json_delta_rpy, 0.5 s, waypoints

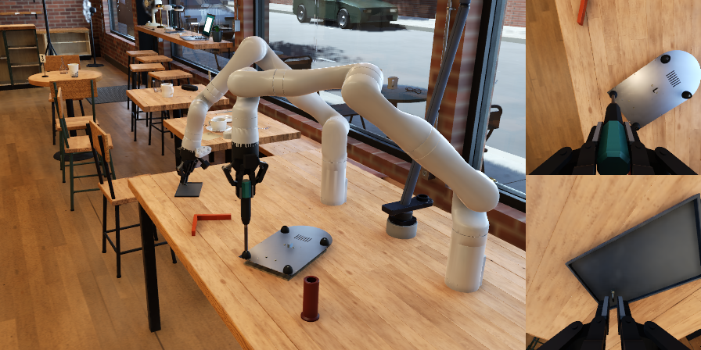R 517 -732 797, 16 -22 -96, 81 59 0, 10. L 558 -39 1003, 0 0 -100, -99 13 0, 27. Camera 1146 1254 1576, -42 -84 -35, -90 44 0

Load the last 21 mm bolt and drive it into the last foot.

{"right": {"position": {"x": -0.5, "y": 0.6, "z": -7.2}}, "left": {"position": {"x": 0.5, "y": 0.3, "z": -6.6}, "rotation": {"roll": 0.1, "pitch": 0.1, "yaw": -0.1}, "grip": 0.20}}
